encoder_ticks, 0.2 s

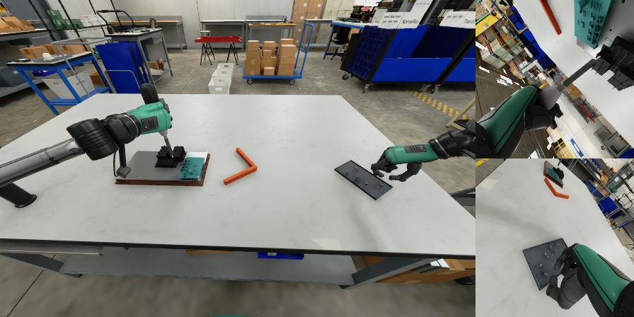R joints 56 60 -24 62 95 -89 -75, 547 -469 26, -2 -2 -100, 44 90 -3, 4, tips 18 33 106, 18 61 108, 7 44 74, -10 40 66, -21 39 59. L joints 72 73 -62 120 15 -34 -25, 651 267 196, 91 40 -13, -38 91 17, 0, tips 16 -62 116, 22 -47 118, 4 -32 116, -10 -37 74, -23 -36 71. Torso joints 152. Base. Head 2 29. Camera 200 3 434, 73 2 -69, 3 -100 -1
2681,2728,1777,2757,3125,1039,1194,4,18,33,106,18,61,108,7,44,74,-10,40,66,-21,39,59,2863,2874,1347,3409,2220,1663,1762,0,16,-62,116,22,-47,118,4,-32,116,-10,-37,74,-23,-36,71,152,0,0,2048,2065,2377

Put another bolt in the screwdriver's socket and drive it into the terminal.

2680,2729,1777,2758,3126,1039,1194,4,18,33,106,18,61,108,6,44,73,-10,40,66,-21,39,60,2866,2874,1346,3410,2231,1661,1757,1,24,-73,110,19,-36,112,4,-32,116,-10,-40,66,-21,-39,59,152,0,0,2048,2066,2377
